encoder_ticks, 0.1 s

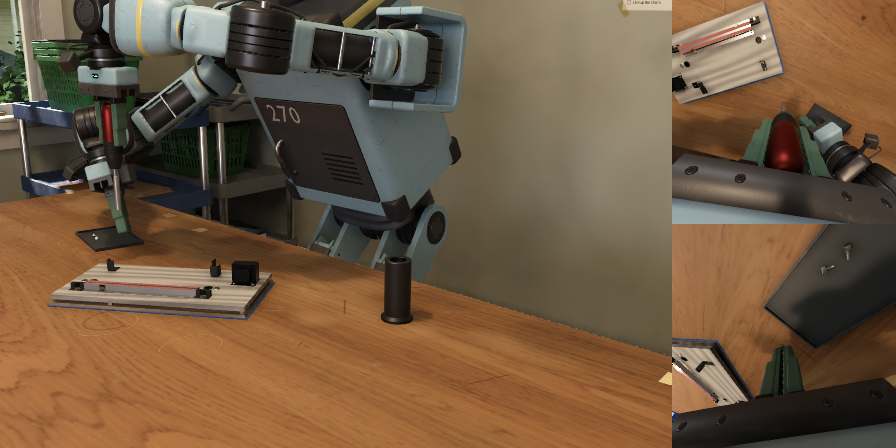R joints 65 42 -45 117 -110 88 105, 442 -154 45, 2 39 -92, -75 -60 -27, 2. L joints 125 -1 -84 77 -85 97 -98, 491 -75 230, 0 -1 -100, 8 -100 1, 33. Torso joints 384. Base. Camera 1118 1070 409, -69 -67 -26, -69 72 0
2790,2528,1536,3376,792,3051,3238,2,3469,2040,1097,2920,1079,3153,939,33,384,0,0,2048

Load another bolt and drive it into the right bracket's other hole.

2785,2536,1543,3363,830,3000,3052,3,3470,2040,1098,2920,1080,3154,939,23,385,0,0,2048
